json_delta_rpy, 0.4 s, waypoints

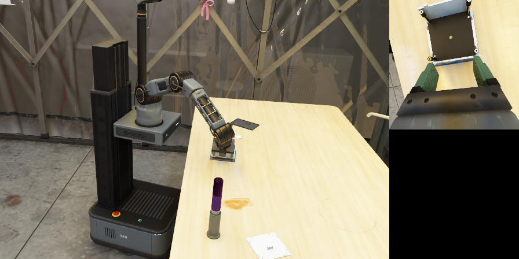R 530 -208 813, -10 60 -79, 99 17 1, 73. Base. Camera 825 -1710 1613, -26 87 -41, 95 30 5

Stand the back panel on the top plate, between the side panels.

{"arm": {"position": {"x": -0.4, "y": -1.1, "z": 1.6}, "rotation": {"roll": -0.1, "pitch": 0.1, "yaw": -0.6}, "grip": 0.93}}
